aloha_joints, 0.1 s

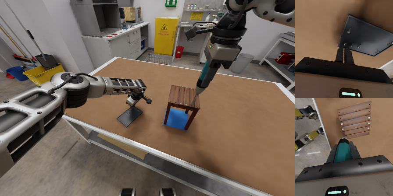R joints 111 48 -89 106 -73 102 -15, 412 -200 340, 2 -1 -100, 96 -27 2, 34. L joints 81 3 -118 51 -100 69 -67, 568 101 25, 19 28 -94, -83 55 0, 5. Torso joints 416. Base. Head 0 44. Camera 122 0 533, 72 0 -70, 0 -100 0
[1.406, 0.050, -2.052, 0.891, -1.745, 1.198, -1.170, 0.05, 1.930, 0.838, -1.559, 1.843, -1.277, 1.774, -0.258, 0.31, 0.416, 0.000, 0.000, 0.000, -0.001, 0.770]

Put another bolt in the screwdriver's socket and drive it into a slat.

[1.389, 0.044, -2.056, 0.869, -1.749, 1.186, -1.175, 0.07, 1.924, 0.840, -1.563, 1.845, -1.280, 1.768, -0.259, 0.01, 0.415, 0.000, 0.000, 0.000, -0.001, 0.769]
